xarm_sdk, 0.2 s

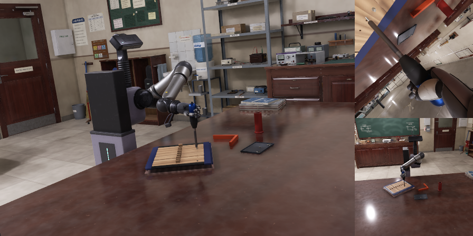R -190 -646 194, -59 -80 -13, 81 -59 -4, 0, tips 13 48 98, 18 42 100, 4 31 100, -10 37 96. Base. Camera -1496 -1586 526, 76 61 -20, 60 -79 -11
arm.set_servo_cartesian([-190.3, -646.1, 193.7, -161.9, 82.4, 71.7])
arm.set_gripper_position(0)
arm.move_thumb(12.5, 48.2, 97.9)
arm.move_index(18.4, 41.6, 99.7)
arm.move_middle(4.2, 31.1, 99.9)
arm.move_ring(-9.7, 37.0, 95.5)
base.move(0.0, 0.0, 0.0)

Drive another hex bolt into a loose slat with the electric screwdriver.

arm.set_servo_cartesian([-190.1, -645.8, 194.4, -162.4, 82.2, 71.2])
arm.move_thumb(21.5, 63.8, 89.2)
arm.move_index(16.5, 31.6, 94.7)
arm.move_middle(4.3, 29.0, 99.1)
arm.move_ring(-9.5, 37.0, 95.4)
base.move(-0.1, 0.0, 0.0)
